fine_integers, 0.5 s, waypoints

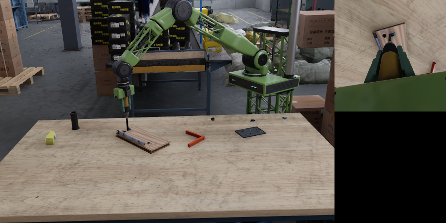R 1015 -14 150, -2 4 -100, -97 -25 1, 34. Base. Camera 1691 1682 845, -45 -81 -37, -87 50 -3
101487,-1443,14986,-24708,19083,542,3383,0,0,0

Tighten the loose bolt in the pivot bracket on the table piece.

101541,-1438,15143,-24748,19134,633,2313,-9,5,0
